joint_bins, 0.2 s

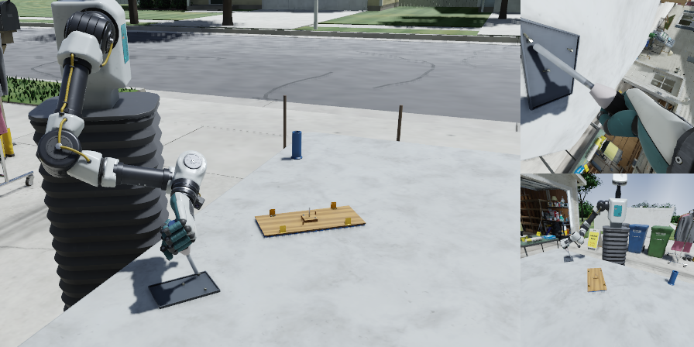R joints -18 39 97 -15 -99 25, 187 -585 131, -75 -46 -47, 63 -72 -29, 0, tips 35 64 103, 20 38 67, 5 35 68, -9 32 63, -23 34 57. Torso joints 430. Base. Camera 331 -1601 692, 8 93 -35, 100 -9 -1

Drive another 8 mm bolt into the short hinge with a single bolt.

129 142 123 167 126 136 0 128 128 128 128 128 128 128 128 128 128 128 128 128 128 128 128 128 128 128
